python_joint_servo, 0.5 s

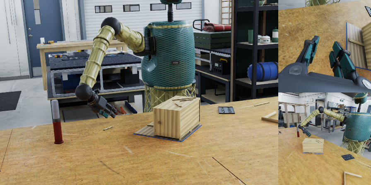R joints 115 24 -10 67 14 -92 3, 729 -474 101, -52 53 -67, 61 78 14, 40. Torso joints 612. Base. Camera 2546 -441 626, -97 7 -22, 8 100 -5
arm.servo_j([2.002, 0.415, -0.178, 1.163, 0.251, -1.605, 0.058])
arm.gripper.move(0.040)
torso.move(0.612)
base.move(0.000, 0.000, 0.000)

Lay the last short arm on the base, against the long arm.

arm.servo_j([1.906, 0.436, -0.206, 1.055, 0.294, -1.702, 0.198])
